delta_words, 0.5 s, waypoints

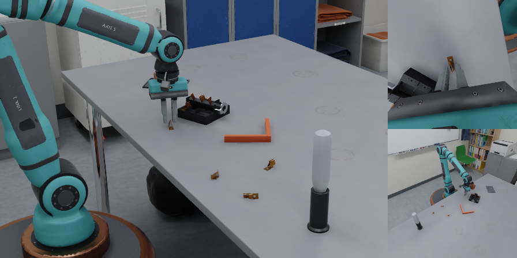R -98 736 1794, 0 100 0, -98 0 -19, 16. Base. Camera 764, -1 40 92, 100 3 0

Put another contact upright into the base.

R down 1 cw 1 close 3 B500500500
